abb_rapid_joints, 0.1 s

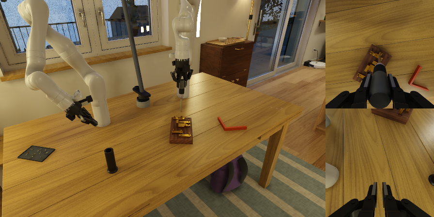R joints -89 28 -37 127 -13 54 140, 255 -429 146, 13 57 -81, 98 -21 0, 10. L joints 24 16 -22 98 6 67 141, 355 68 261, 0 -1 -100, 16 99 -1, 31. Camera 1186 -617 687, -73 49 -48, 57 82 -3
T_ROB_R: MoveAbsJ [-88.7,28.3,-36.5,127.4,-13.1,53.7,139.7], vmax, fine, tool0;
T_ROB_R: g_MoveTo 10.0;
T_ROB_L: MoveAbsJ [24.3,15.7,-21.8,98.4,6.1,66.7,141.3], vmax, fine, tool0;
T_ROB_L: g_MoveTo 31.0;

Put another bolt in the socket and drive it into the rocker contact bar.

T_ROB_R: MoveAbsJ [-89.3,25.4,-33.1,125.3,-8.6,52.4,137.8], vmax, fine, tool0;
T_ROB_L: MoveAbsJ [24.2,16.3,-21.8,99.8,6.4,64.8,141.1], vmax, fine, tool0;
T_ROB_L: g_MoveTo 0.0;
